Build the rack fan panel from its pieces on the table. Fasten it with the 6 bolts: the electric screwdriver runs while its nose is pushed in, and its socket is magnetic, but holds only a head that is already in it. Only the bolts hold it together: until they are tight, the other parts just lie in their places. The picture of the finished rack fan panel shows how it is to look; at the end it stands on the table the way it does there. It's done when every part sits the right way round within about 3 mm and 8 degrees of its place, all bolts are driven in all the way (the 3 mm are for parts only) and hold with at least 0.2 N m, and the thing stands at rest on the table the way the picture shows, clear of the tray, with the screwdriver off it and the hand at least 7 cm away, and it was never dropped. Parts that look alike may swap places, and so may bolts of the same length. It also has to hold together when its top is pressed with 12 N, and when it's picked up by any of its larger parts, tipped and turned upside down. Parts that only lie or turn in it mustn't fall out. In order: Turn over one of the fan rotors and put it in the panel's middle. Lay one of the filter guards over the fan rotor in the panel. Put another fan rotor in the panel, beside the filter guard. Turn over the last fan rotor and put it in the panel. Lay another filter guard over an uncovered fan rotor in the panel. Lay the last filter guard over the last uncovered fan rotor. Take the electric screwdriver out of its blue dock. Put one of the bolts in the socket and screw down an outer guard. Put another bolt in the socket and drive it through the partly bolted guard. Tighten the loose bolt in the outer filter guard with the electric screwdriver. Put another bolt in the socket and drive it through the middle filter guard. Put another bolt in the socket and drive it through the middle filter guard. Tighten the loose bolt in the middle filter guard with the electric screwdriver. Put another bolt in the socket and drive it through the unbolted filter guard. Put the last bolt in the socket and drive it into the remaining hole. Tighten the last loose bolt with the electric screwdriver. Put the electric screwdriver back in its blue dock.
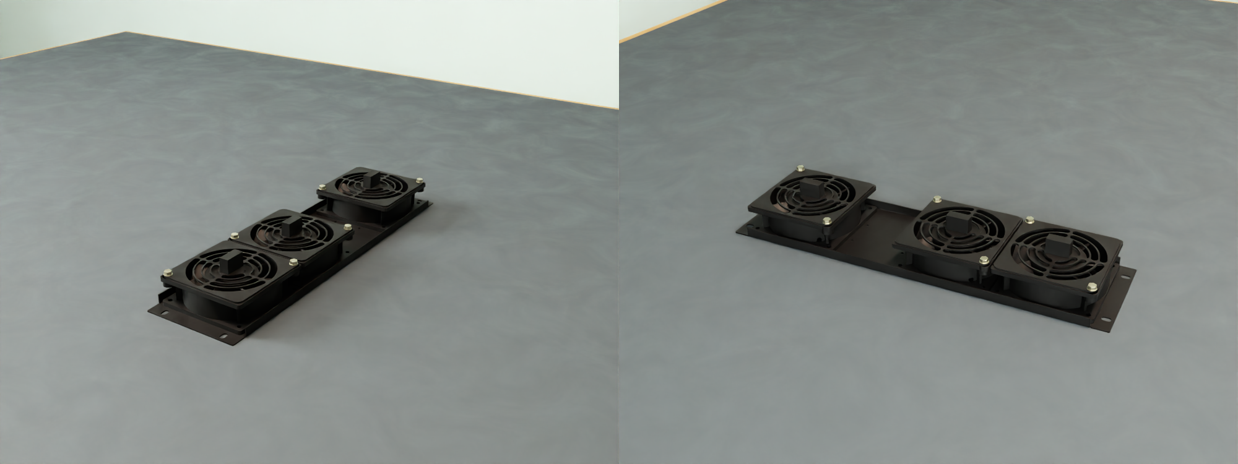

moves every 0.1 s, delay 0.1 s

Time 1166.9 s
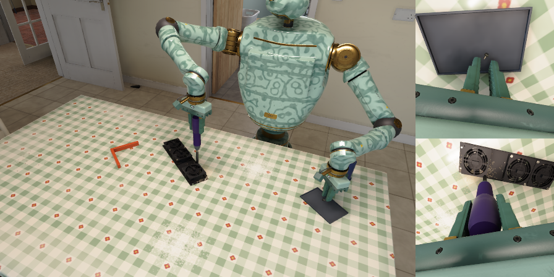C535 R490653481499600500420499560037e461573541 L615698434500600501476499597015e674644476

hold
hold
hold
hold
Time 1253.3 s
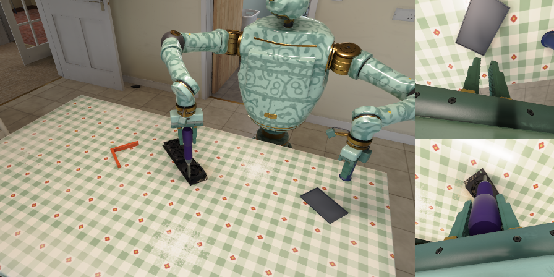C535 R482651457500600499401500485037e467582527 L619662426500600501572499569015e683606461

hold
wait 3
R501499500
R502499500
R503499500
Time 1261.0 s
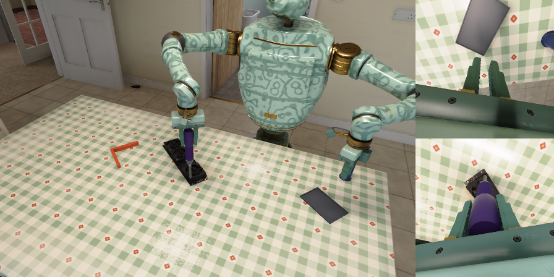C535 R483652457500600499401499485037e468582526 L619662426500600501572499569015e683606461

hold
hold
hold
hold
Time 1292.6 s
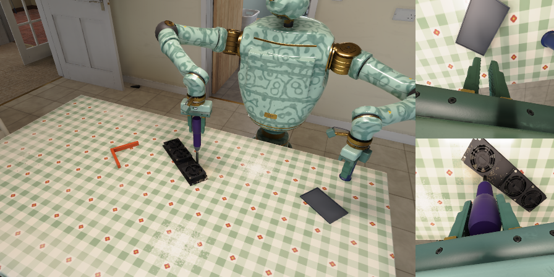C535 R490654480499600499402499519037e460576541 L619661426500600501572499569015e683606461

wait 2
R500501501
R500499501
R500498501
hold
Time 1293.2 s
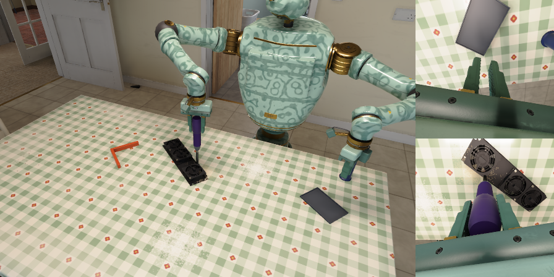C535 R490653480499600499402499519037e460576542 L619662426500600501572499569015e683606461

R500498500
hold
hold
R501498501
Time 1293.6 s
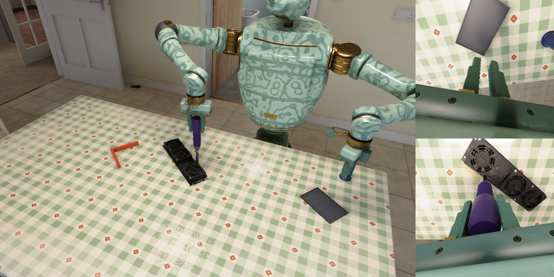C535 R490653480499600499402499519037e460576541 L619662426500600501572499569015e683606461

hold
hold
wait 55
R500499501500500499500 L499499501
R497499501500500497500 L495495504
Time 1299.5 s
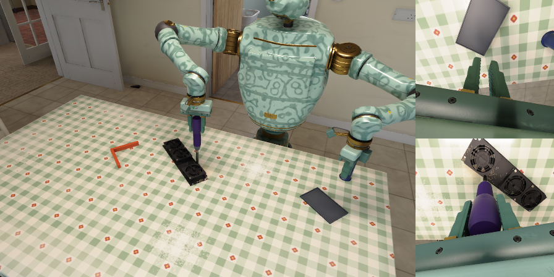C535 R490653480499600499402499519037e460576542 L618661426500600501572499569015e683606461

R493499502499500495500 L489489507
R487500504498501491500 L480481512
R481500505497501487500 L471474517
R478502505497500485500 L466470520
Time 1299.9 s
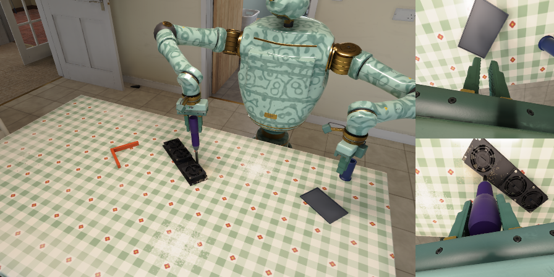C535 R484654481513599497403513519037e455581549 L610654431500600501572500569015e678603457

R477503504498500485500 L464467521
R477505505497500486500 L464467522
R477506505497501486500 L465467522e470472487
R477507505497501487500 L466469521e471460491
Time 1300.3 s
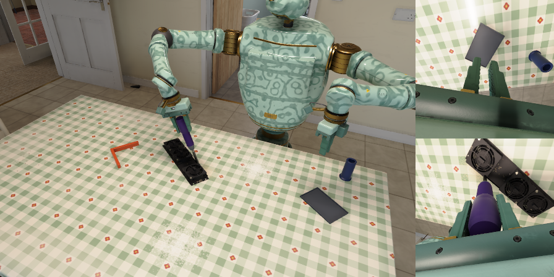C535 R474656483538592493409538518037e452589557 L594640440500600501572500569015e666594451

R480507504497500489500 L470473518e474456495
R487505503498500492500e499508503 L479480513e481467499
R492502502499500495500 L488488507
R496497500 L495493503e495490501
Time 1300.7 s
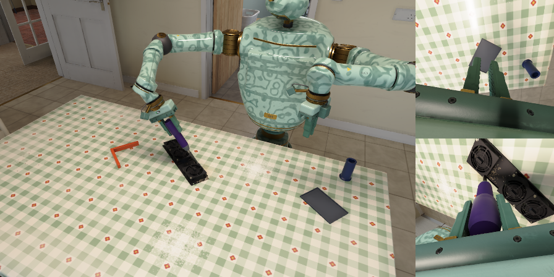C535 R468659484549586490415550517037e452592559 L584631446500600500572499569015e657579450

R498491501
R498480501
R497473501501500502500
R497470501502500510500
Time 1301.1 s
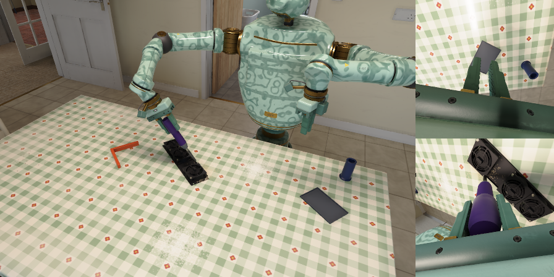C535 R466654484549587490415550517037e452589560 L584631446500600501572499569015e657578450

R496471501503500517500
R495471501504500522490
R495473501504500524463
R496476501504500521500
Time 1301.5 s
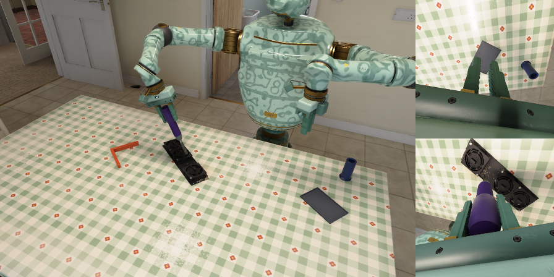C535 R464642485523597495405524519037e453579559 L584631446500600501572499569015e657578450

R497479501503500517500
R498485501502500511500
R499491501502500507500
hold
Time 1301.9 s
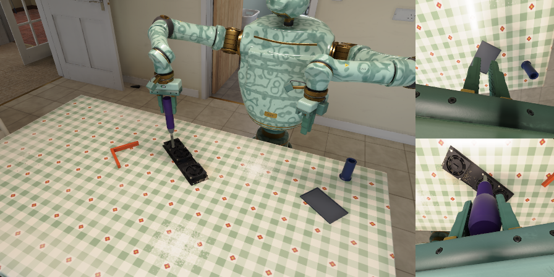C535 R463634485500600499402500520037e455574557 L584631446500600501572499569015e657578450

R500497500
hold
hold
hold
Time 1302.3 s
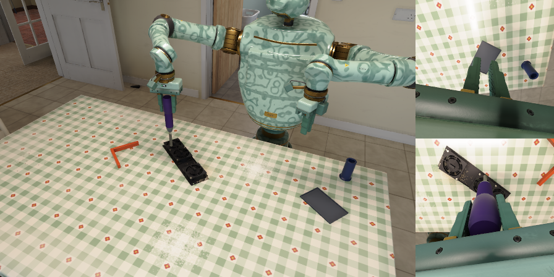C535 R463634485499600500402499520037e455573557 L584631446500600501572499569015e657578450

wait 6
B500501500
B499507500
B497515500
B495523500
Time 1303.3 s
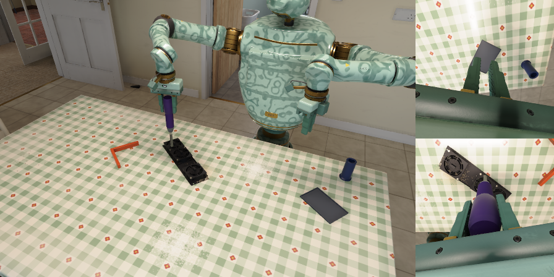C535 R465634484499600500402500520037e458573556 L586631445500600501572499569015e660578449

B493530500
B491537500
B490543500
B490547500
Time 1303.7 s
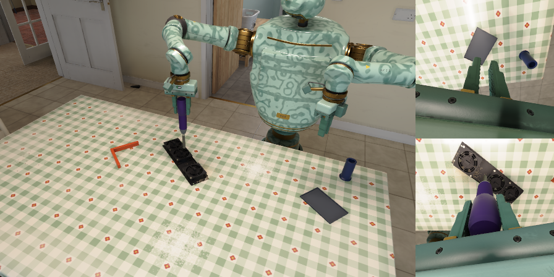C535 R484634480499600500402499520037e474573552 L605631441500600501572499569015e676578446

R502498500 B489551500
B488553500
B488554500
B489554500
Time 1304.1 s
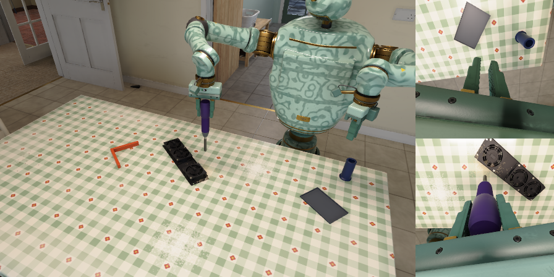C535 R507634475499600500402499520037e497573547 L628631436500600501572500569015e698578441

B489551500
B489548500
B490544500
B492538500
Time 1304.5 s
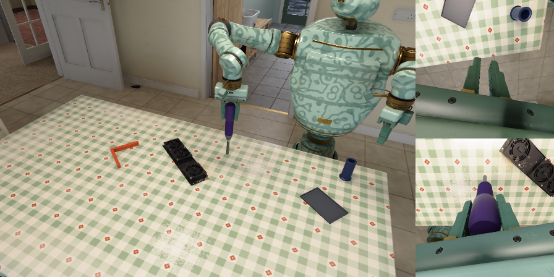C535 R526634471499600500402499520037e518573543 L647631432500600501572500569015e719578436

B493531500
B495523500
B497515500
B498508500
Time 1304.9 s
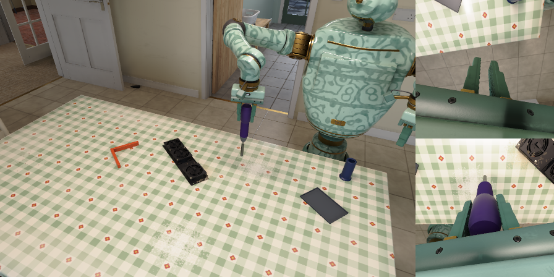C535 R537634469499600500402499520037e528573541 L658631430500600501572500569015e730578434

hold
hold
hold
hold
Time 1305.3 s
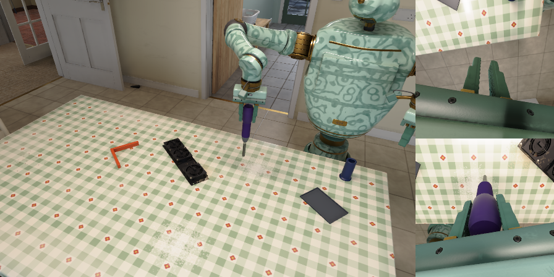C535 R536634469499600500402499520037e529573541 L658631430500600501572499569015e731578434

hold
hold
hold
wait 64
R503498501
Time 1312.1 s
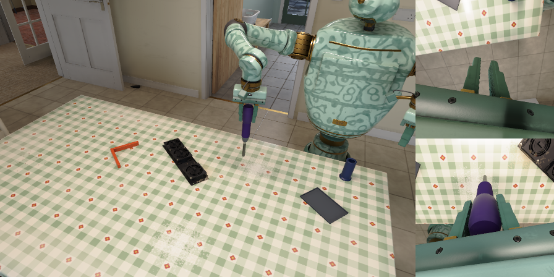C535 R536634469499600500402499520037e529573540 L658631430500600501572499569015e731578434

R509497500500499500500
R520496500500497500500
R533495500500495500500
R543494500500494500500
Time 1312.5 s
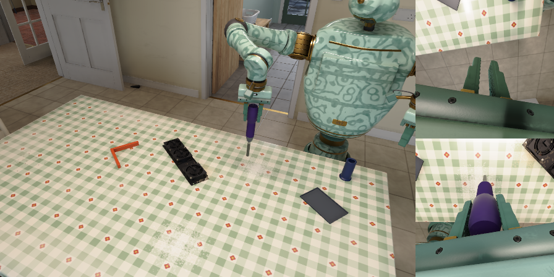C535 R545633469499600500401499515037e530572539 L658631430500600501572499569015e731578434

R549493499500494500500
R552494499500493499500
R554494499500493499500
R553494499500493500500
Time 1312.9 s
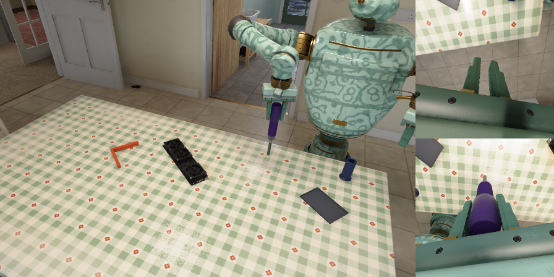C535 R570631468499600500400499504037e534567531 L658631430500600501572499569015e731578434

R553494500500492500500
R553493500500492499500
R553493499500493499500
R552494499500493500500
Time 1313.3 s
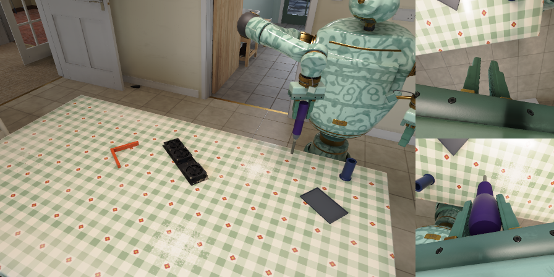C535 R590629468499600500400499494037e542562520 L658631430500600501572499569015e731578434

R553494499499493500500
R553494499499493499500
R553494499500493499500
R552493499500493499500
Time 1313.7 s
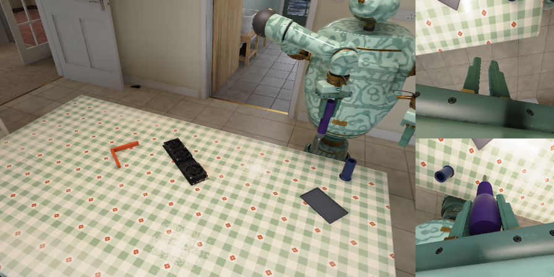C535 R616627467499600500402499482037e556557507 L658631430500600501572499569015e731578434

R553493498500493500500
R553494498499493500500
R551495498499492499500
R544500499500493499500
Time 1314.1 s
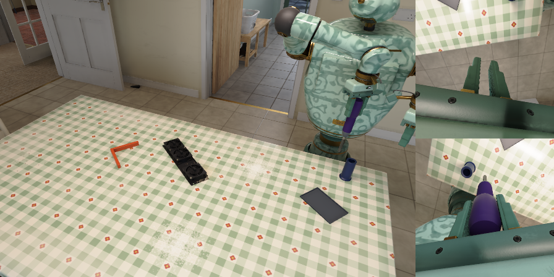C535 R638625466499600499404499471037e573554498 L658631430500600501572499569015e731578434

R533511500500496499500
R521517500499498499500
R509516500
R502511500500499500500
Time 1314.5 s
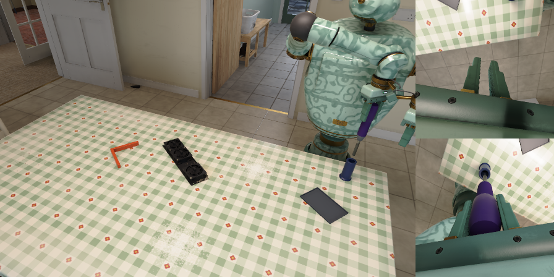C535 R646632466500600499405500468037e581558492 L658631430500600501572499569015e731578434

hold
hold
R500498500
hold
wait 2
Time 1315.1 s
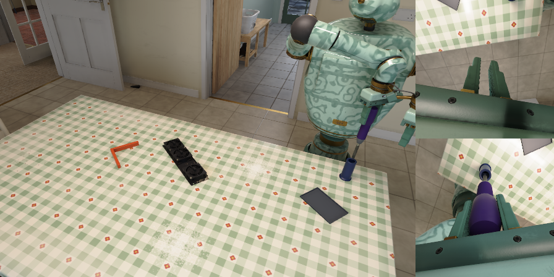C535 R646633466500600499405499468037e582559492 L658631430500600501572499569015e731578434

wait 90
R500499501
R500503501
R500509500
R499518500
R499526499
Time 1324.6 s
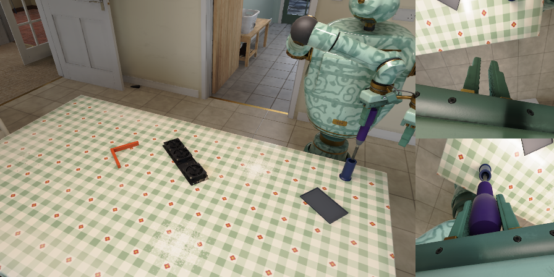C535 R646638466500600499405499468037e582561491 L658631430500600501572500569015e731578434

R500530500
R500531501
R500527501
R501521501
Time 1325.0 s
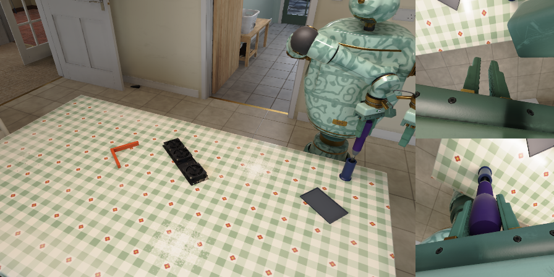C535 R645650466500600499405499468037e583570487 L658631430500600501572500569015e731578434

R500514501
R500508501
R500505501
R500505501
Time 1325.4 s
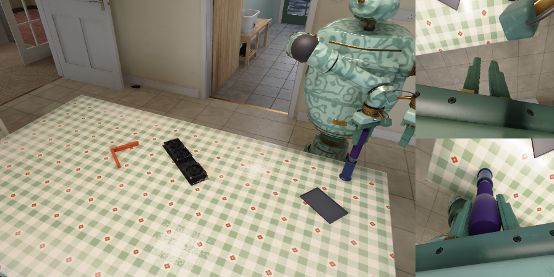C535 R646657466500600499405500468037e583573486 L658631430500600501572500569015e731578434

R500503501
hold
hold
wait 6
R500500500500500500529
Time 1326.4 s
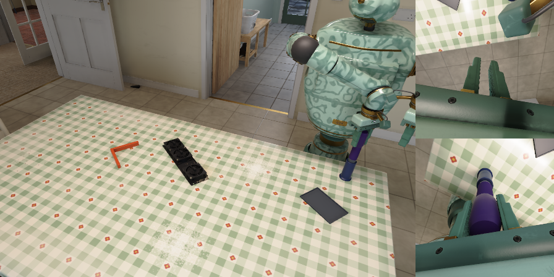C535 R646658466500600499405499468037e583574486 L658631430500600501572499569015e731578434

hold
hold
hold
hold
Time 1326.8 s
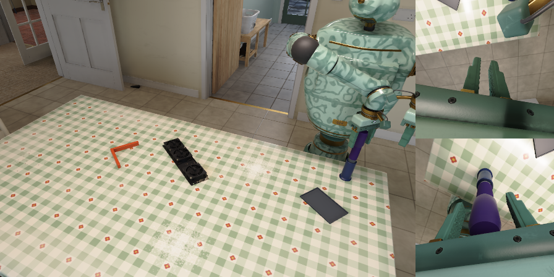C535 R646658466500600499405499468066e583574486 L658631430500600501572500569015e731578434

hold
hold
R500495501
R500489501
R500478501
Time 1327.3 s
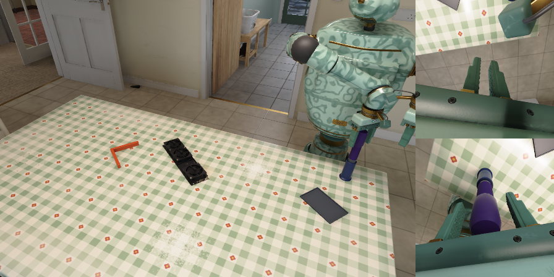C535 R645655466500600499405499468066e583572486 L658631430500600501572499569015e731578434

R500467501
R500458500
R500453501500500500500
R500453501
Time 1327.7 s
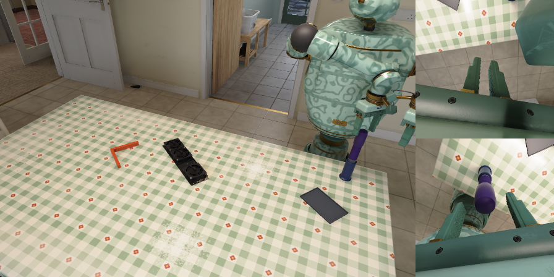C535 R645636466500600499405500468066e582562490 L658631430500600501572499569015e731578434

R500457501
R500467500
R500478500
R500489500
